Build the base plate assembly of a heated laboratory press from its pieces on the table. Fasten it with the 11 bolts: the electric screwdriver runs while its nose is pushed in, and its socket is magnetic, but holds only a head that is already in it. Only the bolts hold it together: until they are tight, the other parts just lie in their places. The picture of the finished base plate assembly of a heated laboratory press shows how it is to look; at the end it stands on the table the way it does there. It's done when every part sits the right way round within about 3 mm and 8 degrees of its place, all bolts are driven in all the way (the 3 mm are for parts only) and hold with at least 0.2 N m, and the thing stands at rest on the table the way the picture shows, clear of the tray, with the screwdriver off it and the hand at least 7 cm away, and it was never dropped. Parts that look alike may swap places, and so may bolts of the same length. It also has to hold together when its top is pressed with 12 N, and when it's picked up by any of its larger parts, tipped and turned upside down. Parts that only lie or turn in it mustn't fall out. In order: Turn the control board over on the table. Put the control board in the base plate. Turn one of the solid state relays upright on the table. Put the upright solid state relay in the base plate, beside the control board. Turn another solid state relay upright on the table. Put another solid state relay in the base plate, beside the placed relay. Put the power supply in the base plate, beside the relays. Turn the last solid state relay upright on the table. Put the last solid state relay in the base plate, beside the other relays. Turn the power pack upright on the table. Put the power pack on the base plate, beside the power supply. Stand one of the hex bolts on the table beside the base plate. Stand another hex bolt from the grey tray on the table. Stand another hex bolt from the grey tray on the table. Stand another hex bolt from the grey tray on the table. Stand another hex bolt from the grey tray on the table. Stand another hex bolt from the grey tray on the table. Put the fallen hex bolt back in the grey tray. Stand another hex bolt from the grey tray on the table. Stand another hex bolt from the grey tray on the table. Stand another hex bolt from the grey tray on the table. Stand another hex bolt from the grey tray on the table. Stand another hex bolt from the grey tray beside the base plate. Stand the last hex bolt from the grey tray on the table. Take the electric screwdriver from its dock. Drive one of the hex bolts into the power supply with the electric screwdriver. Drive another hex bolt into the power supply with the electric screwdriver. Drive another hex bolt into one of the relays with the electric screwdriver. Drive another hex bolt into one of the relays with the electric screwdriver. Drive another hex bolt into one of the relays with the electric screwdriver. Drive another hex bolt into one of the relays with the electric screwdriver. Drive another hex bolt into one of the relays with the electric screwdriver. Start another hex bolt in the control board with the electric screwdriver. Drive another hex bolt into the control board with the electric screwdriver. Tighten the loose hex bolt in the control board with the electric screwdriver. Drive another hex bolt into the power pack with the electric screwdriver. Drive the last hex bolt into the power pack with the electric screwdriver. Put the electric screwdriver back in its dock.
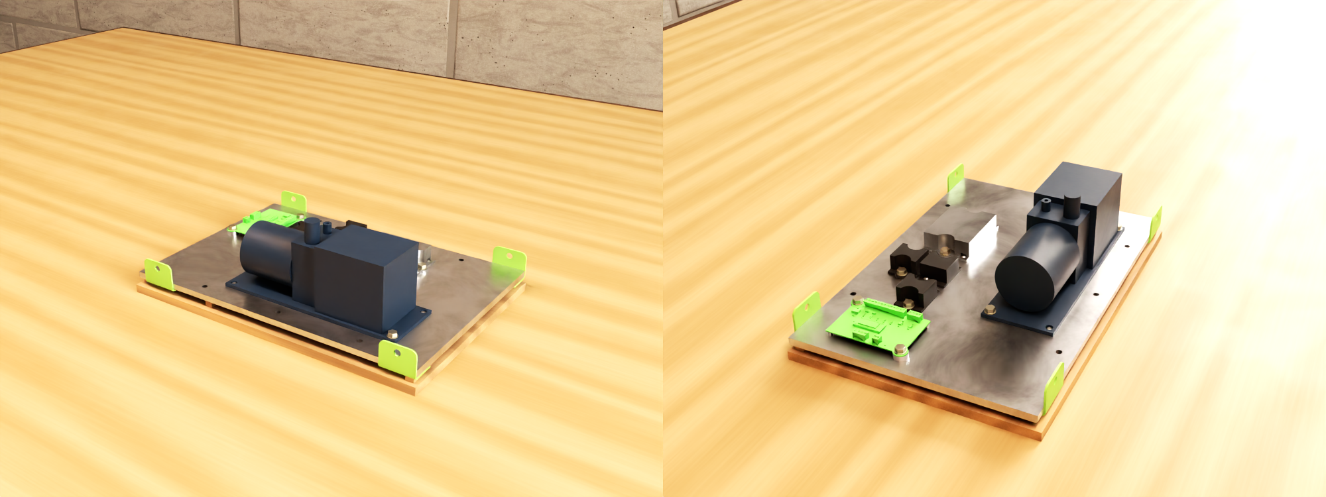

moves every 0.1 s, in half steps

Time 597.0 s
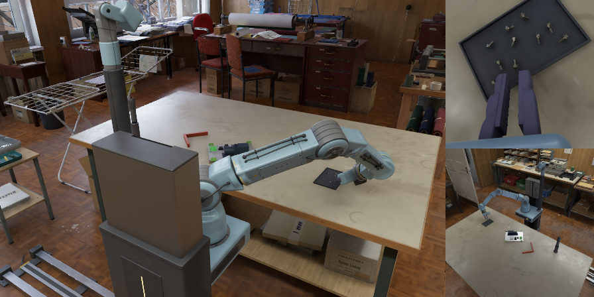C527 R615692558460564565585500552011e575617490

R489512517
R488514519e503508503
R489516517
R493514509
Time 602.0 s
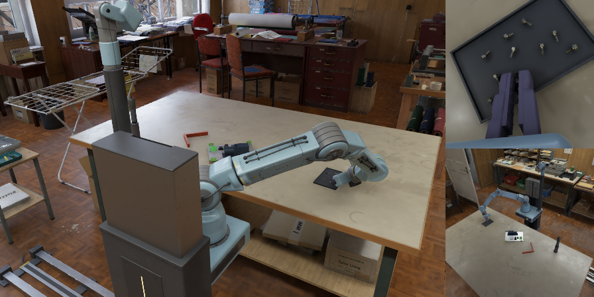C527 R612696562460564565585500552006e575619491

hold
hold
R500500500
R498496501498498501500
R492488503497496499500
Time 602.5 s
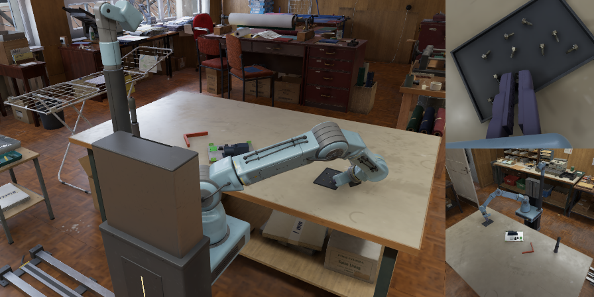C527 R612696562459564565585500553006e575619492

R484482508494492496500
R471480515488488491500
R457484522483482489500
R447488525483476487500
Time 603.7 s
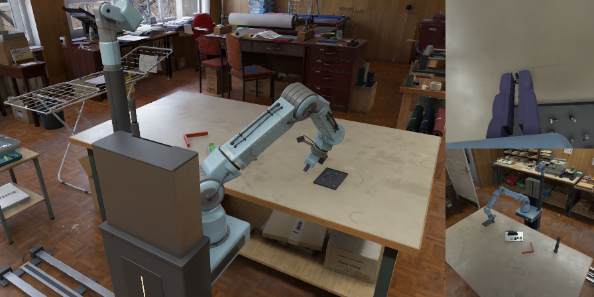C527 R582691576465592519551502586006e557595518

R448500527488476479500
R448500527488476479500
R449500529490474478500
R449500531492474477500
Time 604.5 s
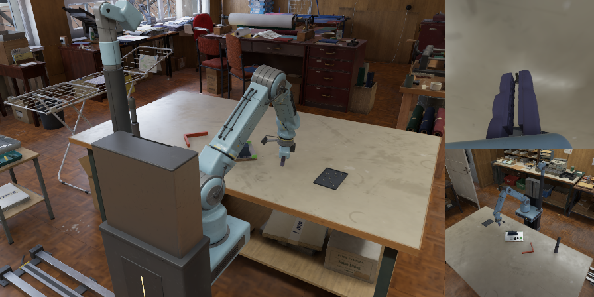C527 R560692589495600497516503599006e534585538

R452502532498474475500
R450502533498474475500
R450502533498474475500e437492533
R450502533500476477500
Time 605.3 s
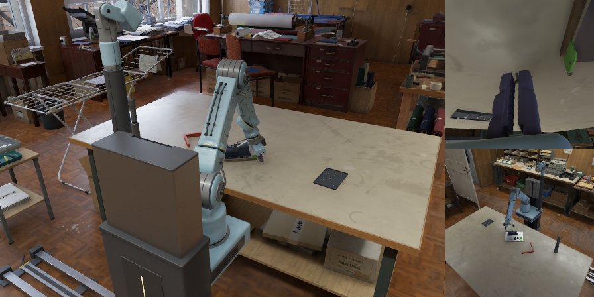C527 R538694603532595502478505598006e504582554

R473510518502486487500
R484508510501492491500
R493504505
hold
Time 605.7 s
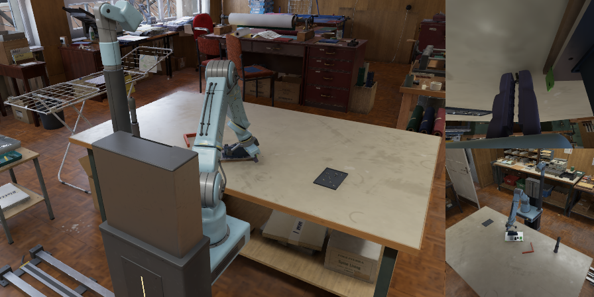C527 R534695606538592506472505596006e496583557

hold
hold
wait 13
R500500500502500499500
R498502501504500499500
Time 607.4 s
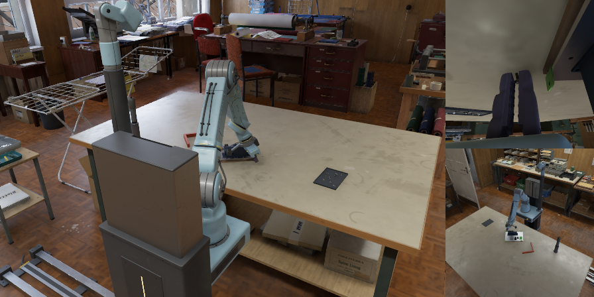C527 R534695606538592507472505596006e496583557

R498504501508500497500
R500506500513500495500
R499506498513500495500
R498506501509500497500
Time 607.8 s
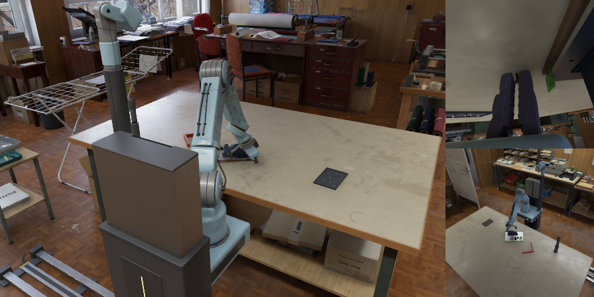C527 R534696606541590514472498596006e491583558

R500506500
R500506500
R502504499
R500500500
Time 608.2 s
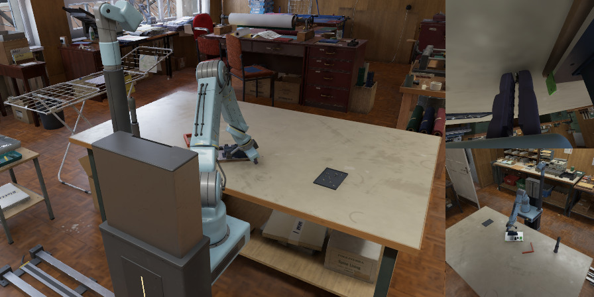C527 R534697606542590516472496596006e488583559

hold
hold
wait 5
R500500500500500500508
hold
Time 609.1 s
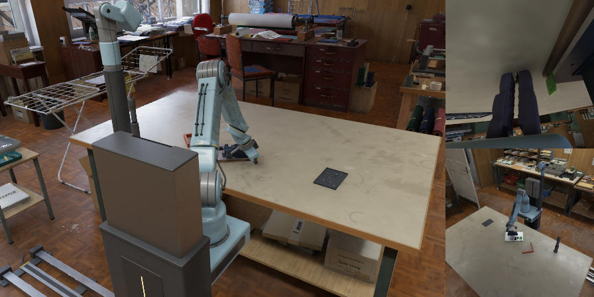C527 R534697606541590515472497596006e489583559

hold
hold
R500500500500500500515
R500500500500500500503
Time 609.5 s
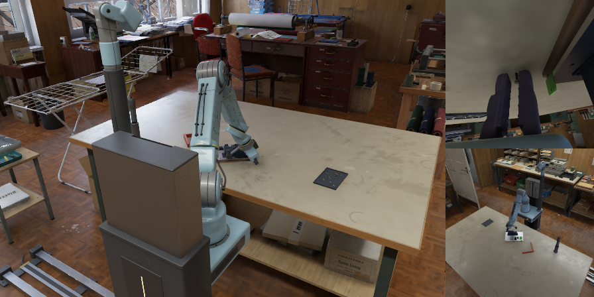C527 R534697606541590515472497596018e489583559

hold
hold
hold
hold
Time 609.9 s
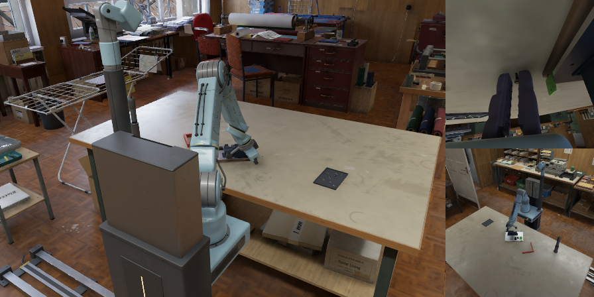C527 R534697606541590515472497596009e489583559

R502500499500500500504
hold
R500500500
hold
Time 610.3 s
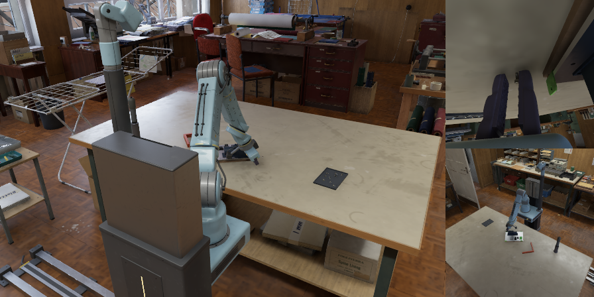C527 R534697606541590515472497596013e489583559

R499498503
R499488504
R499476504
R499472503
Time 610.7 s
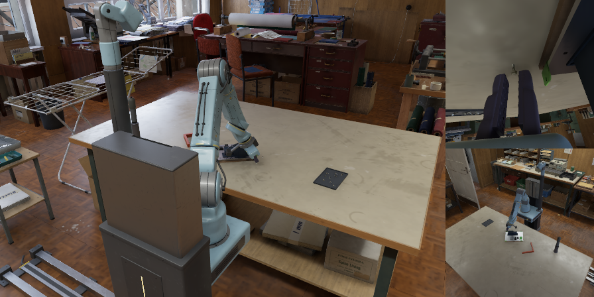C527 R534694606541590515472497596013e490582557

R498476501
R500484500
hold
hold
R500500500
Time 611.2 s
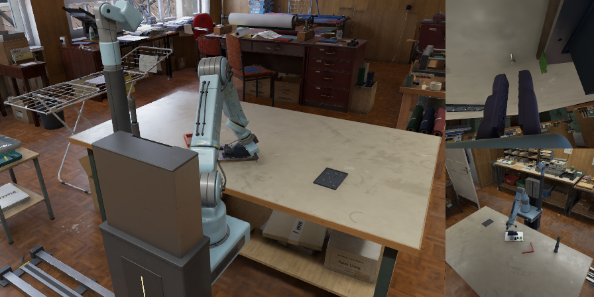C527 R534691606541590515472497596013e490579555

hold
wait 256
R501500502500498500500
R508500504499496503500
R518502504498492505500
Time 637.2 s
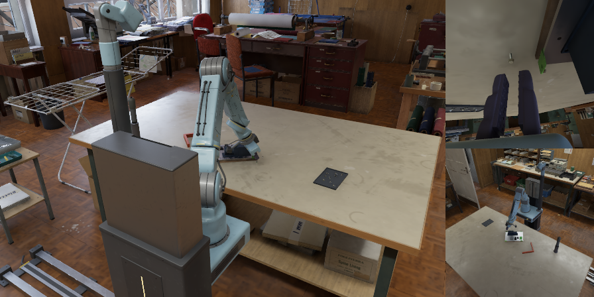C527 R535691607540590516470497595013e492579555

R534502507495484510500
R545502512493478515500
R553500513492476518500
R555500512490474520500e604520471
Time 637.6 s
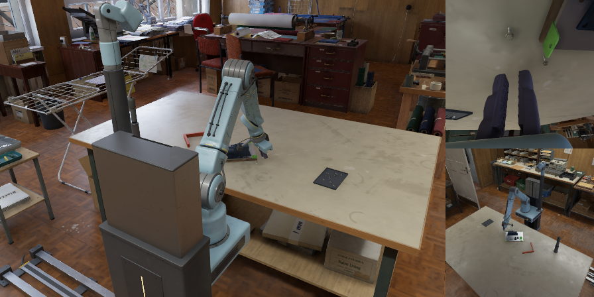C527 R545691609527595516455498589013e511581550

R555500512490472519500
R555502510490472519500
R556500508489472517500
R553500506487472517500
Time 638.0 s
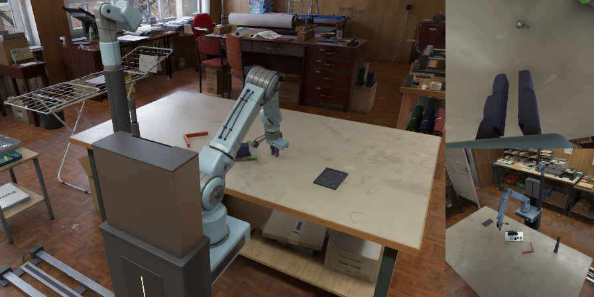C527 R557691611511599511437498578013e530588545

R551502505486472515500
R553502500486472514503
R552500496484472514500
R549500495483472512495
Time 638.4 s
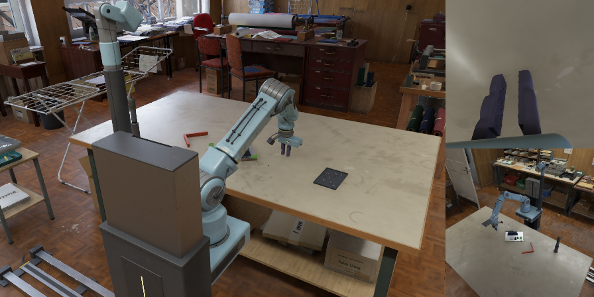C527 R568691611498600501423498564016e542599544

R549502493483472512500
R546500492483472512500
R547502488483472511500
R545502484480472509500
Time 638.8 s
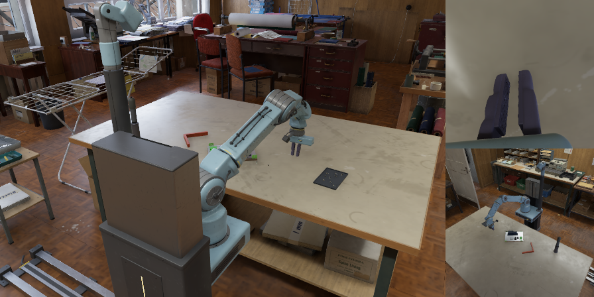C527 R578691608490599486411498546012e547610548

R542502481479472507500
R541500479479472507500
R541500477479472506500
R538502476480472505500
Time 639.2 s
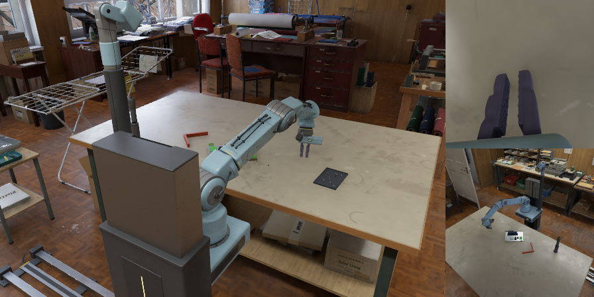C527 R587691604490595469404499527012e548621554

R537500472480474505500
R535500468478474504500
R533500469477472502500
R534500464479472501500
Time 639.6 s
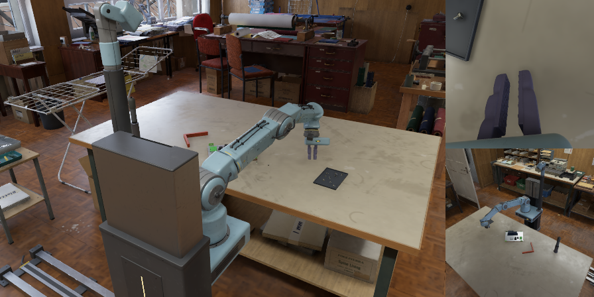C527 R595691597496588453400499507012e547631558

R533500463478472499500
R532500459478472499500
R530500459478474497500
R531498457479474495500
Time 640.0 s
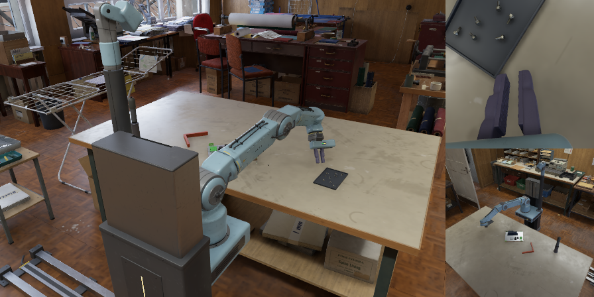C527 R602691588508579439401499486012e547632558

R529498458480472497500
R531498455479472495500e505472485
R529502458481474494500
R527502463483476493500
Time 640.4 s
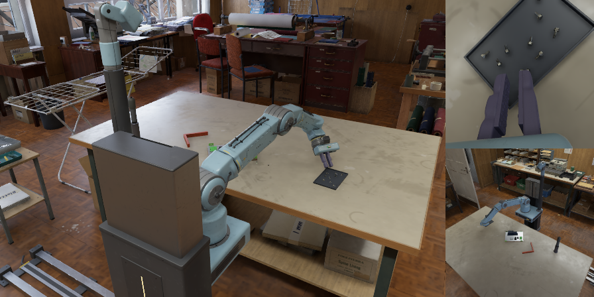C527 R609691578524569432406499466012e548626556

R520502472487484494500
R513504483492490496500
R506502492497494497500
hold
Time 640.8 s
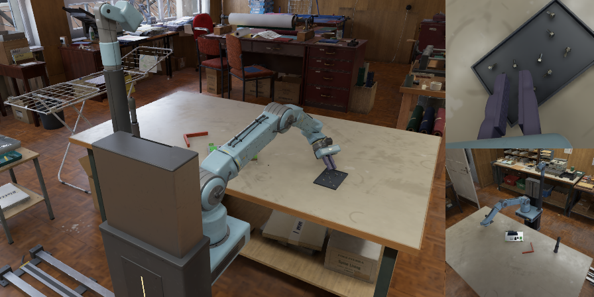C527 R611692575531565430408500460012e548623555

R500500500
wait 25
R501502497
R504506492500498500500
R506510487500494500500
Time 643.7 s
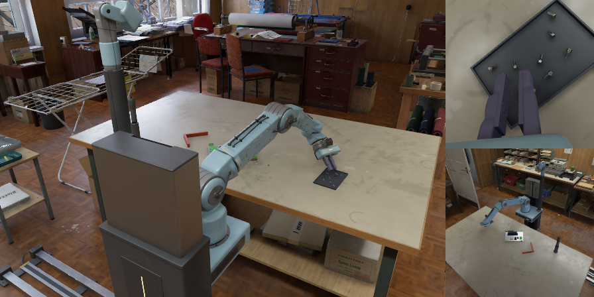C527 R611692574531564430409500459012e548623554

R508514482500492500500
R510516481500492500500
R510516486500494500500
R506512492500496500500
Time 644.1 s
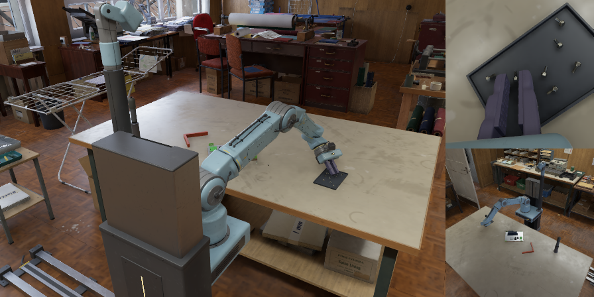C527 R613695571535564432411500454012e550621552

R502510495
hold
hold
hold
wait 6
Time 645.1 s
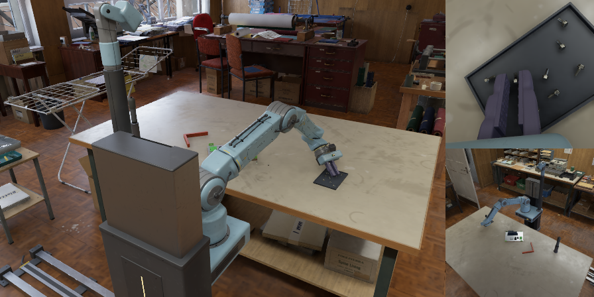C527 R614696570536564432412500453012e550621552

hold
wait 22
R501504497501500502488
hold
hold
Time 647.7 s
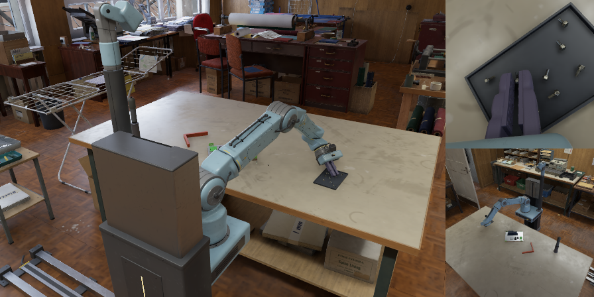C527 R614696570536565433412500453006e550621552

hold
hold
R498502501
R497496499
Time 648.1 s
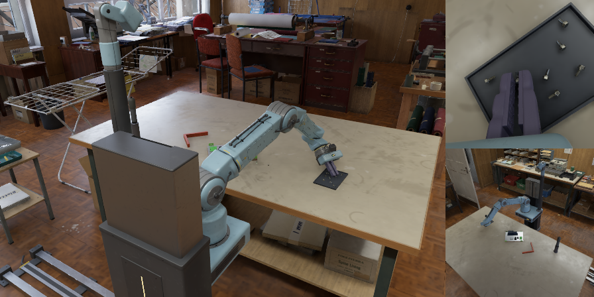C527 R614696570536565433412500453006e550621552

R491488503503496503500
R479480507508490506500
R467482514513486508500
R457486517519482510500
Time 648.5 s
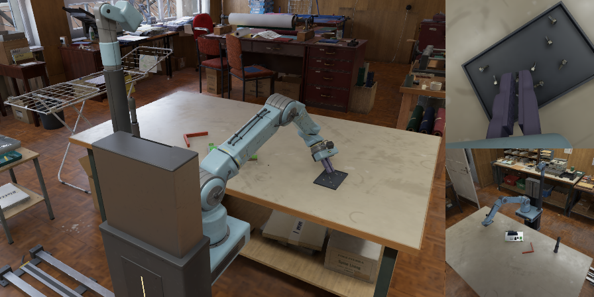C527 R608693572538571441416500446006e548613549

R450490520522478513500
R448492521522476515500
R448496521521476516500
R448498521519476517500e503460461
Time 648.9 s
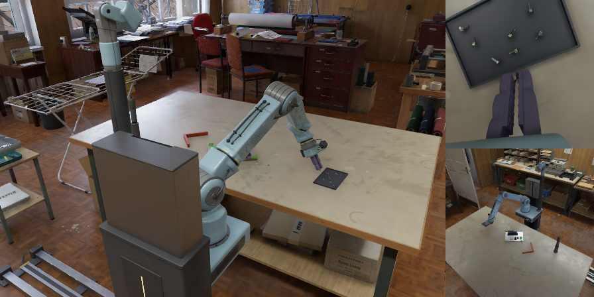C527 R597691577538583460427501431006e546600541

R446498521519476517500
R445498520519478519500
R444498520518478519500
R445500520516476520500
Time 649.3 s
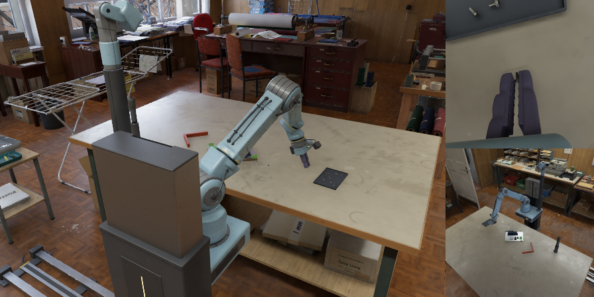C527 R585691581532592478440502420006e547593533

R446502521516476522500
R445500520514476522500
R445500518514476522500
R445502518513476523500
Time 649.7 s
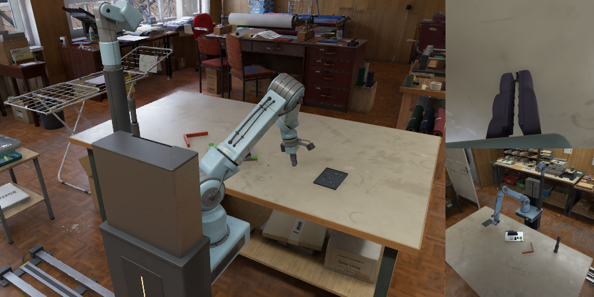C527 R572691586519598494456503410006e548590527

R445504518511476524500e523510475
R445504518511476524500
R444502516509476524500
R442502516509476524500
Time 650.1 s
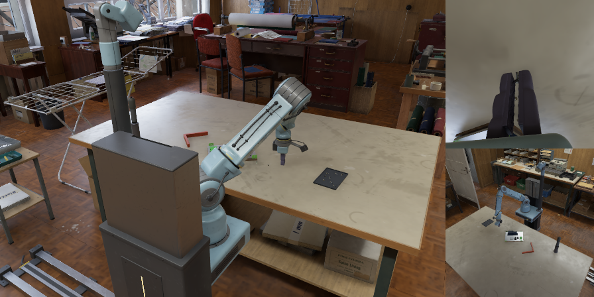C527 R560691590501600503473503404006e553592522

R441504519507476525500
R444502516507478525500
R444502516505476526500
R444502516502476525500
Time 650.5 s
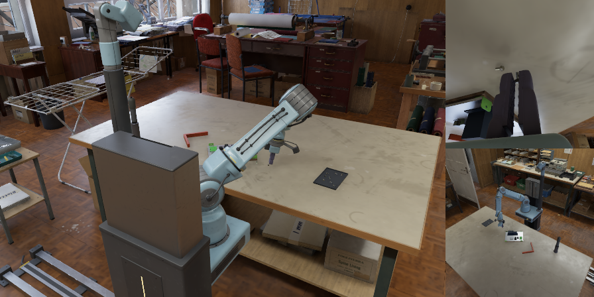C527 R549692593484599506488504401006e557598521

R444504516502476525500
R441506515503476527500
R443508514501476525500
R447512513498478524500e519550519
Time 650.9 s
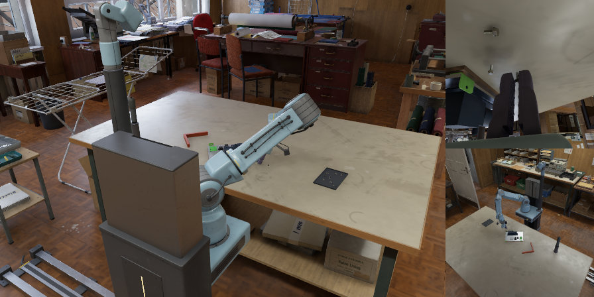C527 R535693597463593502508505400006e562606523

R457512511499482520500
R472510506500488513500
R484506504500494506500
hold
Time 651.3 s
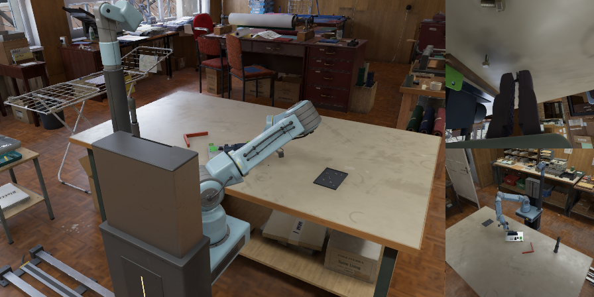C527 R529695598455589499515506401006e564613526

hold
hold
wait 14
R500502500
R500504500498498501500
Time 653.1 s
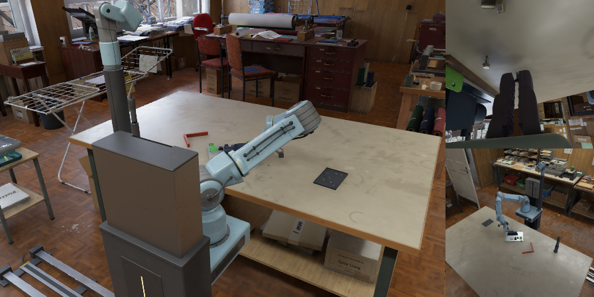C527 R530695598455590499515506401006e564613526

R500506500
R500506500
R500506500
R501506502
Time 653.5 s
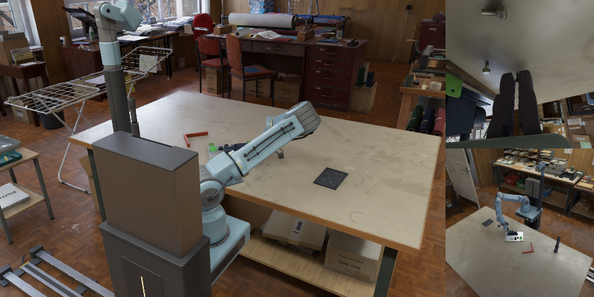C527 R530697598455589497516505401006e564614527

R500504500
R500504500
R500500500
hold
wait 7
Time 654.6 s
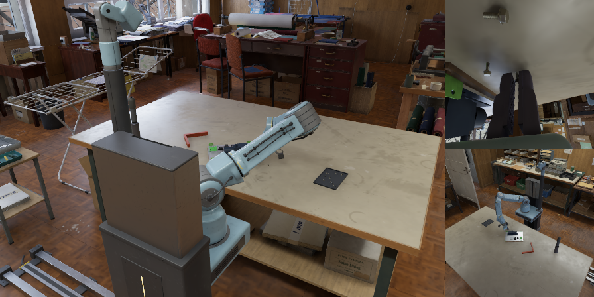C527 R530697598455589497516505401006e564614527

R500500500500500500508
hold
hold
hold
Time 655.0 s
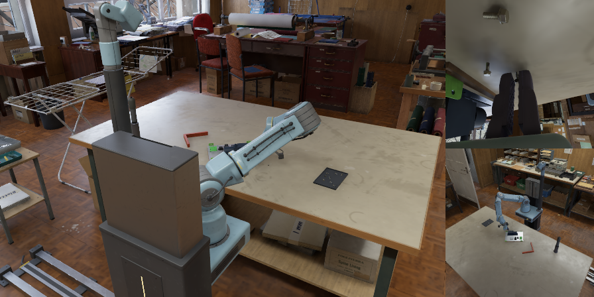C527 R530697598455589497516505401006e564614527

R500500500498500501515
R500500500498500501503
R500500500500500500500
hold
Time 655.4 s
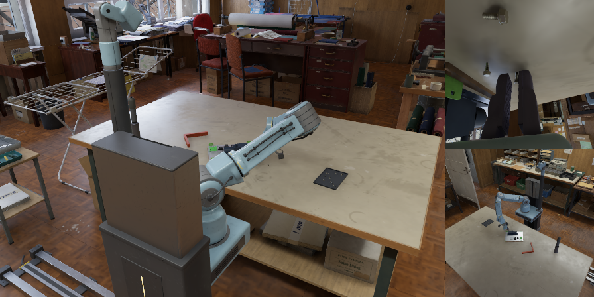C527 R530697598455589497516505401009e564615528

R500500500500500500503
hold
hold
R499498498
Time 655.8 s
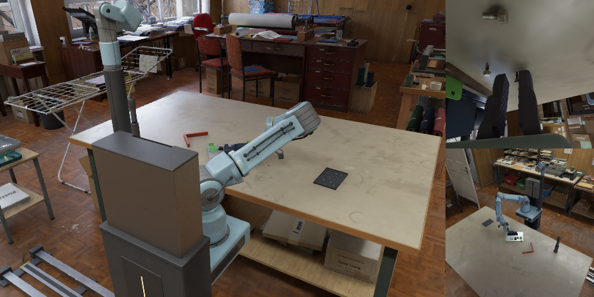C527 R530697598455589497516504401013e564615528

R501494497
R501482497
R501474497
R499472498
